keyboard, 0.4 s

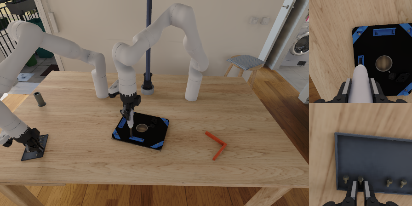R -562 753 516, 18 98 7, -35 0 94, 10. L -99 578 599, 0 100 0, 32 0 95, 30. Camera 783, 2 64 77, 100 -4 0

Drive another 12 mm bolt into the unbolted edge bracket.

R> x10 L> f1 x29
